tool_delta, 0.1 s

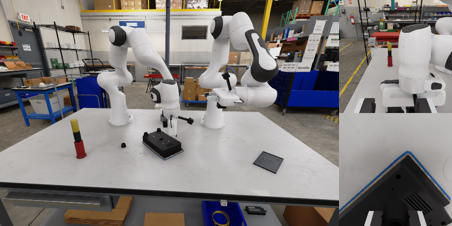R 27 390 759, 11 99 2, -7 3 -100, 25. L 178 167 691, -100 0 6, 6 0 100, 43. Camera 487, 0 34 94, 100 -1 0

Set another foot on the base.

R502497512499490499475 L500500500500500500500
